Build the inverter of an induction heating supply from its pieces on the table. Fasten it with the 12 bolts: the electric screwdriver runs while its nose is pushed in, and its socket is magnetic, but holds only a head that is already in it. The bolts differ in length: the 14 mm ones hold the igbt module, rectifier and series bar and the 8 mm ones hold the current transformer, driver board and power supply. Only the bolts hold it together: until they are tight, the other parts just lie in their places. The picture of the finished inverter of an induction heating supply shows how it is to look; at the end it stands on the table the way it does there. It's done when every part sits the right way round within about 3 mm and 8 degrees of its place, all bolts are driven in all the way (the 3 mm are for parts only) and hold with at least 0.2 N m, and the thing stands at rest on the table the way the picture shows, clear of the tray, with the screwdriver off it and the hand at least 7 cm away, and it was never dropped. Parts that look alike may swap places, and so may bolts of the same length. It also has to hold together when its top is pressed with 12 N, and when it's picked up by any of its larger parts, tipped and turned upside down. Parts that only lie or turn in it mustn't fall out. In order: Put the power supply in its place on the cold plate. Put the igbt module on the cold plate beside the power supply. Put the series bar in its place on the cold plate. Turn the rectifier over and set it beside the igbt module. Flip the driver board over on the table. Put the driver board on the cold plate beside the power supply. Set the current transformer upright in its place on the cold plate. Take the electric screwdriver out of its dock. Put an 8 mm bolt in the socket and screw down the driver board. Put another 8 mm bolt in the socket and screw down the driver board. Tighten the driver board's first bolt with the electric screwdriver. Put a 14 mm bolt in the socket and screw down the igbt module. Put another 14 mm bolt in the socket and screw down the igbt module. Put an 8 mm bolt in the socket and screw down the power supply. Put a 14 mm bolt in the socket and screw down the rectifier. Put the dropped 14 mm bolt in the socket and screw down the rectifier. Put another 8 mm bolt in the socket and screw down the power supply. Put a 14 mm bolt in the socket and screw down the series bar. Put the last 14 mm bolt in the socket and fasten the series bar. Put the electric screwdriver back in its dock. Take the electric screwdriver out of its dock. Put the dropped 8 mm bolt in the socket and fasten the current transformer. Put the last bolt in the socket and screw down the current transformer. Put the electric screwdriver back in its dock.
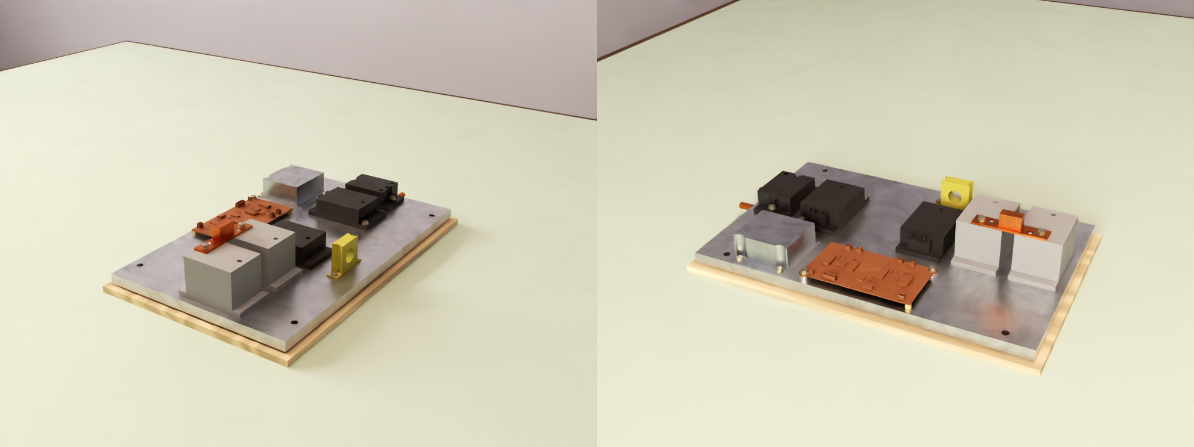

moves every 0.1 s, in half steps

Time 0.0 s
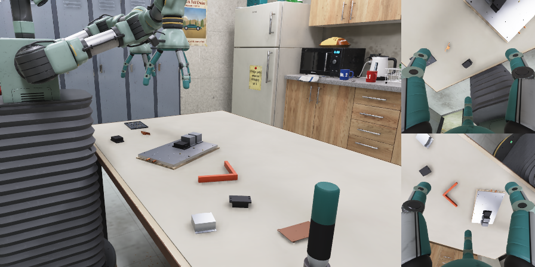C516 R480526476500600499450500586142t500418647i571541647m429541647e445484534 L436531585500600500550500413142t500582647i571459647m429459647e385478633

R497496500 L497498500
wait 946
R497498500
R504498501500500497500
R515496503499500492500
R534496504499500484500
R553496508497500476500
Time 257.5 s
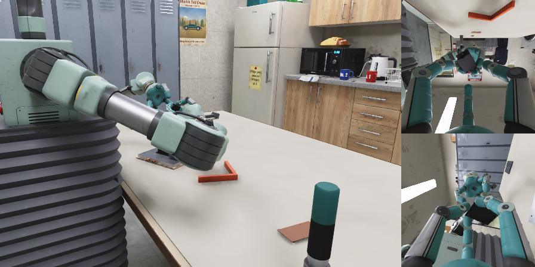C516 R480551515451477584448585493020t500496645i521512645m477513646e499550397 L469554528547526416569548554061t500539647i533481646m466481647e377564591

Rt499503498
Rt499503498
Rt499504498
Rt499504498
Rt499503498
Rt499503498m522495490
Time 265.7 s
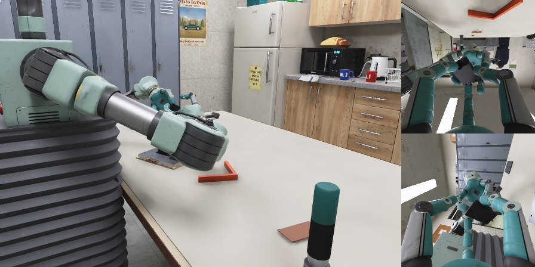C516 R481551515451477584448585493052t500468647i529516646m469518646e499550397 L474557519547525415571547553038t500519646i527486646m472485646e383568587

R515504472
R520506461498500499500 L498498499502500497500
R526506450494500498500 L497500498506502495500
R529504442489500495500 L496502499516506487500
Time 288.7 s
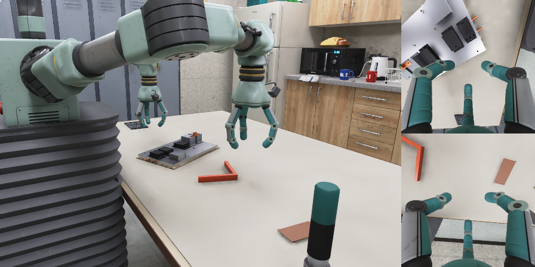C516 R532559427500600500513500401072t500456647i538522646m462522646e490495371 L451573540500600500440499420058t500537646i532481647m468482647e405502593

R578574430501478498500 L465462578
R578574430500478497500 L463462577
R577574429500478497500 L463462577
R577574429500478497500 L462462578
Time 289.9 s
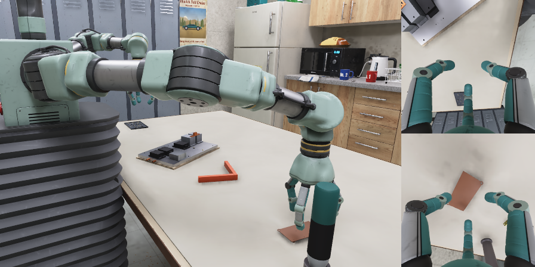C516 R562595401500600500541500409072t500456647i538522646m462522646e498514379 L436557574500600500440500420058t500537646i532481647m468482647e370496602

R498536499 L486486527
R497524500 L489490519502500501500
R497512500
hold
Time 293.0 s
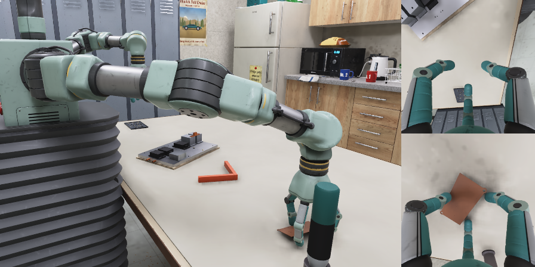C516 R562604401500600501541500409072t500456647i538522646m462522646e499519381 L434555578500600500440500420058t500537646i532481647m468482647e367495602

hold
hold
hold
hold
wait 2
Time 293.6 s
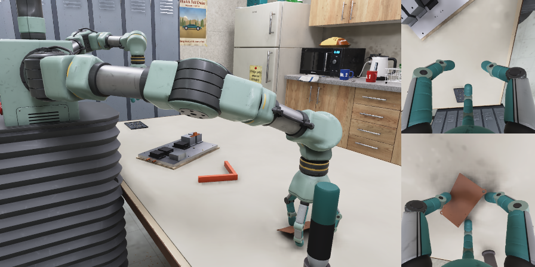C516 R562604401500600501541501409072t500456647i538522646m462522646e499519381 L434555578500600500440500420058t500537646i532481647m468482647e367495602

hold
Rt500501500
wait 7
Rt500502500
hold
hold
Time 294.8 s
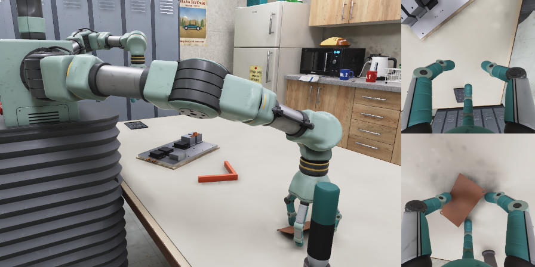C516 R562604401500600501541501409072t500456647i538522646m462522646e499519381 L434555578500600500440500420058t500537646i532481647m468482647e368495602

hold
hold
hold
Rt500505500i497498500m503498500
R497498500498500499500i496498500m504498500
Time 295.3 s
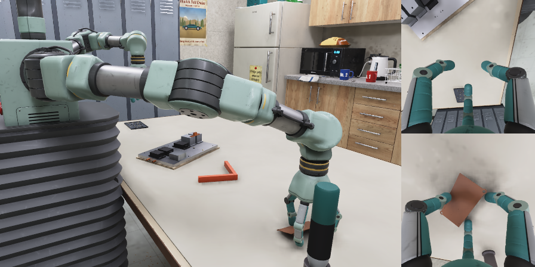C516 R562604401500600501541501409072t500456647i538522646m462522646e499519381 L434555578500600500440500420058t500537646i532481647m468482647e368495602

R495498504t500505500m504498500
R494498505t500505500i496498500m504498500
R494498505t500505500i496498500m504498500
R494498508t500505500m504498500
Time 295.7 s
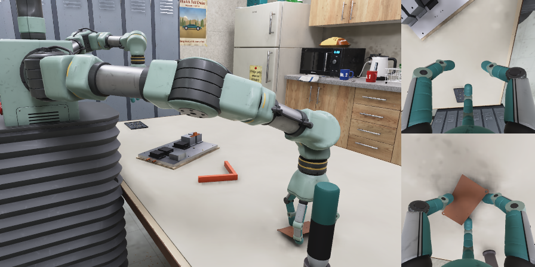C516 R562603402500600500541500409061t500461647i533519646m467519646e499519381 L434555578500600500440500420058t500537646i532481647m468482647e367495602

R494498508t500505500i496498500m504498500
R494498508t500505500m504498501
R494496508t500505500i501500501m504497501
R494496508t500506500m504497500
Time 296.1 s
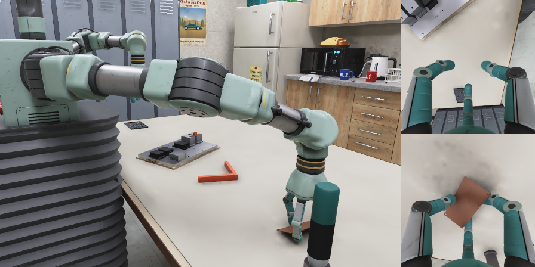C516 R561604403500600500541500409053t500465647i530518646m471517647e499519381 L434555578500600500440500420058t500537646i532481647m468482647e368495602

R494496508t500506499i502501500m505497499
R494498508t500506500m505497500
R494498508t500499500m504497500
R494496508t500498500m504497500
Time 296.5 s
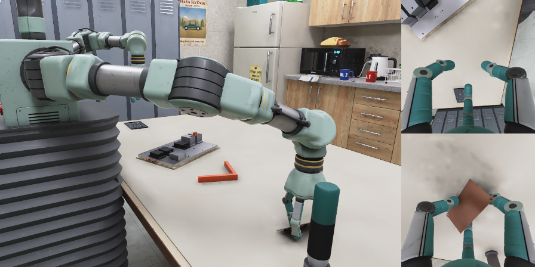C516 R561604404500600500541500409046t500471647i532518646m477513647e499518381 L434555578500600500440500420058t500537646i532481647m468482647e368495602

R494496508m505497500
Rm505497500
R495498504m505498500
Rm505497500
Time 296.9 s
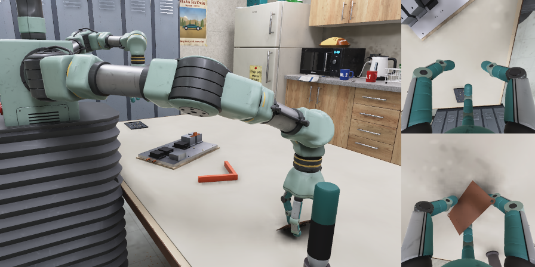C516 R561604405500600500541500409044t500469647i532519646m482510647e499518381 L434555578500600500440500420058t500537646i532481647m468482647e367495602

Rm505497500
Rm505497500
Rm505497500
R497496500m505497500
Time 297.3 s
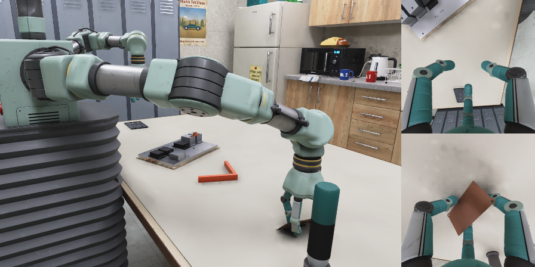C516 R560604406500600500541500409039t500469647i532519646m488507647e499518381 L434555578500600500440500420058t500537646i532481647m468482647e367495602

Rm505497499
Rm505497499
Rm505497500
Rm504498500
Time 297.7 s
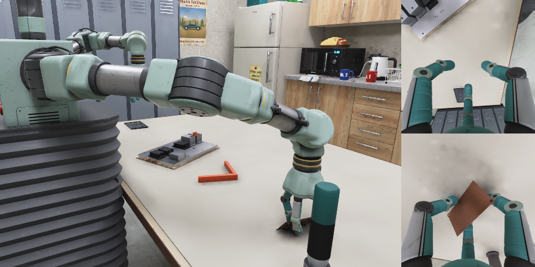C516 R560604406500600500541500409035t500469647i532519646m493504647e499518381 L434555578500600500440500420058t500537646i532481647m468482647e367495602

Rt500503499i496498499m502499498
Rt500506499i493496499m504498497
Rm503498497
hold
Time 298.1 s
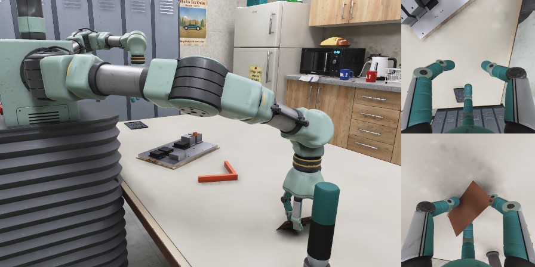C516 R560604406500600500541500409024t500474646i527516646m498502644e499518381 L434555578500600500440500420058t500537646i532481647m468482647e367495602

Rt500503499i497498499m503498499
hold
Rt500502500i498499500
hold
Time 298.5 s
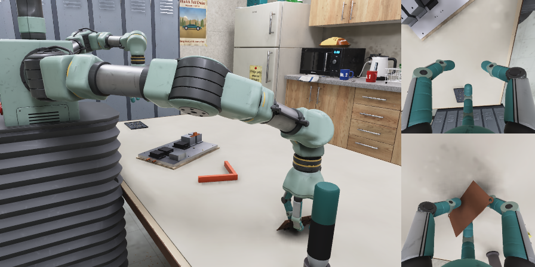C516 R560604406500600500541500409019t500476645i524514645m500500643e499518381 L434555578500600500440500420058t500537646i532481647m468482647e367495602

Rt500501500m501499500
Rt500502500i498499500m502499500
hold
Rt500502500
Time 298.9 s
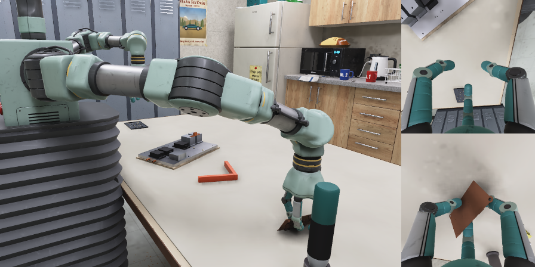C516 R560604406500600500541500409017t500478645i523513645m501499644e499518381 L434555578500600500440500420058t500537646i532481647m468482647e367495602

Rt500502500i498499500m502499500
hold
Rt500502500m502499500
Rt500502500i498499500
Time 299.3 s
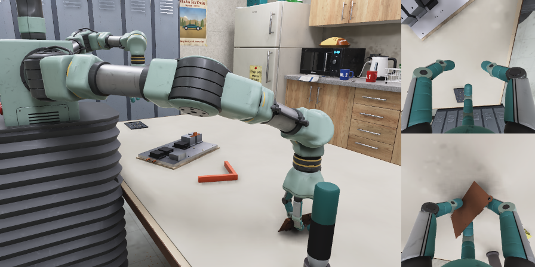C516 R560604406500600500541500409016t500479645i521512645m503498644e499518381 L434555578500600500440500420058t500537646i532481647m468482647e367495602

Rm502499499
Rt500502499
Ri498499499m502499499
R496496502494504498500t500502500
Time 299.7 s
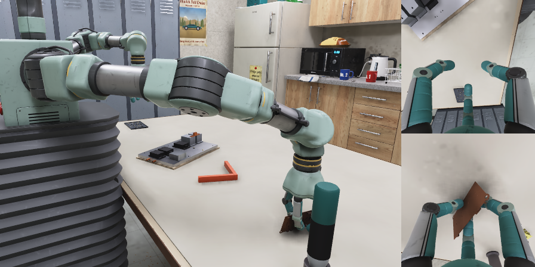C516 R560604406500600500541500409015t500481645i520511645m504498643e499518381 L434555578500600500440500420058t500537646i532481647m468482647e367495602

R495494504487514494500m491505501
R492490511480518491500m487507501
R489488519474516489500
R488488528471508489500
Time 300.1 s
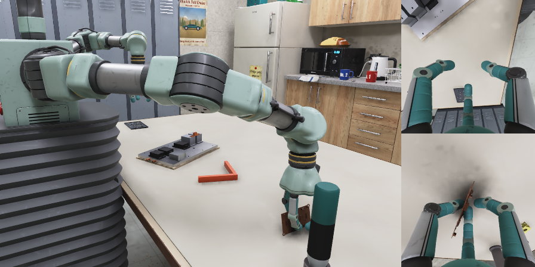C516 R560603407504600491534490406013t500483645i518511644m495503643e499516382 L434555578500600500440500420058t500537646i532481647m468482647e367495602

R486490534472504490500
R488492535477502491500m499500500
R489494526483500493500
R492496514
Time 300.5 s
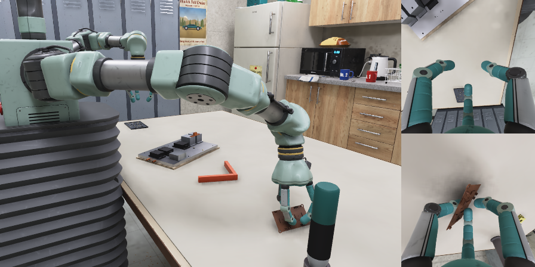C516 R558602411508597479531477408016t500483645i518511644m492504644e502514387 L434555578500600500440500420058t500537646i532481647m468482647e367495602

R497498505500500500500t500499500i499500501m496502501
R498502499508500503500t500493501i503502502m488507503
R498502499514500505500t500491501i504502502m486508502
R498502496515500506500t500492501i505503501m487507502
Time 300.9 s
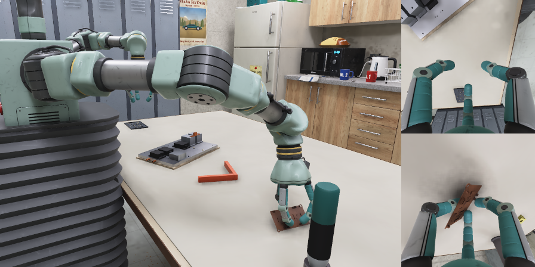C516 R558603412508598479532478408028t500477646i520512646m483509646e502514387 L434555578500600500440500420058t500537646i532481647m468482647e367495602

R497500498518500505500t500491501i507504501m489507501
R497500498518500505500t500494500
R497500500518500505500t500490500i512506500m488507500
R497502500518500505500t500495500i506503500
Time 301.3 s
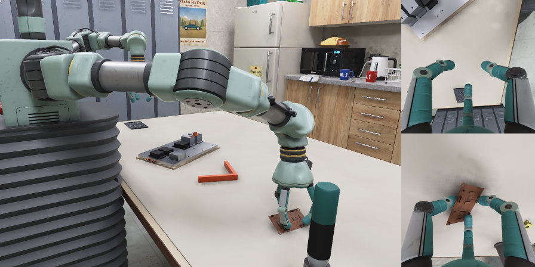C516 R558603412505599487532487406044t500469647i526516647m476515646e500515384 L434555578500600500440500420058t500537646i532481647m468482647e367495602

R496502502515500506500t500491500i509505500m484509500
R497500505514500505500t500495500i504502500m494503500
R495498504512500504500t500490500i509505500m490505500
R495498504512500504500m492504501
